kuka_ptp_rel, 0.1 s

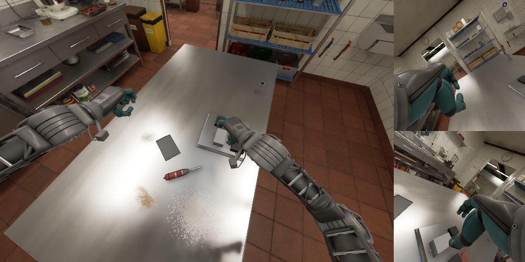R joints 30 38 -34 133 23 -79 33, 505 -115 1012, 32 6 -95, 88 35 32, 64, tips 15 7 124, 24 86 126, 6 86 125, -10 40 66. L joints 80 77 -76 125 48 -39 48, 570 240 1109, 47 -18 -86, -81 29 -50, 4, tips 18 -33 107, 18 -61 108, 6 -43 74, -10 -40 66. Torso joints 331. Base. Head 0 58. Camera 228 0 1480, 52 0 -85, 0 -100 0

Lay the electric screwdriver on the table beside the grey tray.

R: PTP_REL {A1 -0.43, A2 2.17, A3 3.19, A4 -0.51, A5 3.18, A6 2.51, A7 -1.35}
R: GRIP(67.1)
L: GRIP(3.6)
